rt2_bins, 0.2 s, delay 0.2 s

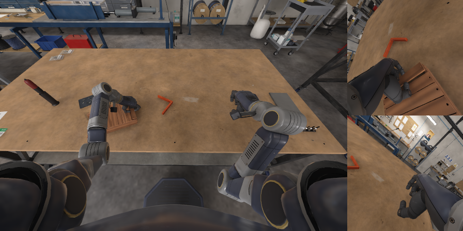R 446 -270 254, 34 1 -94, 94 0 34, 22, tips 17 21 107, 17 73 108, 6 44 74, -10 40 66, -21 39 60. L 571 275 49, 3 16 -99, -40 91 14, 11, tips 17 -29 106, 18 -66 108, 6 -45 63, -10 -43 56, -21 -42 51. Base. Head 0 55. Camera 106 0 668, 57 0 -82, 0 -100 0

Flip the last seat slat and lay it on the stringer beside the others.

0 128 128 128 128 128 128 196 128 128 128 128 128 128 128 128 128 128 128 128 128 128 128 128 128 128 128 128 128 191 127 134 129 127 122 128 128 129 132 128 130 130 128 129 129 128 128 128 128 128
